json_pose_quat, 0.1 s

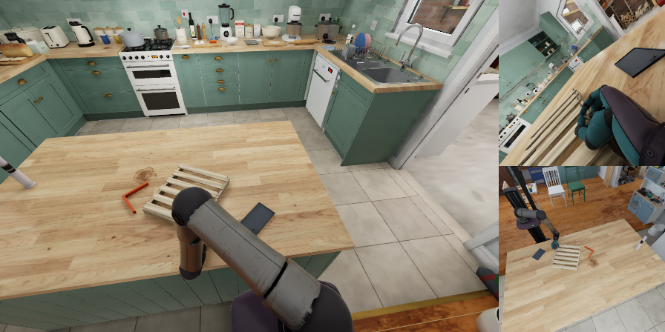R 511 283 51, 94 33 -12, 33 -94 2, 0, tips 18 37 106, 19 53 108, 6 43 69, -10 41 61, -21 40 56. Base. Camera 23 145 810, 70 -9 -71, -13 -99 0
{"arm": {"position": [0.511, 0.283, 0.051], "rotation": [0.103, -0.737, -0.133, -0.654], "gripper": 0.000, "thumb": [0.018, 0.037, 0.106], "index": [0.019, 0.053, 0.108], "middle": [0.006, 0.043, 0.069], "ring": [-0.010, 0.041, 0.061], "little": [-0.021, 0.040, 0.056]}, "base": [0.000, 0.000, 0.000]}

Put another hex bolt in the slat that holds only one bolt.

{"arm": {"position": [0.511, 0.282, 0.050], "thumb": [0.018, 0.038, 0.105], "index": [0.019, 0.053, 0.107]}}
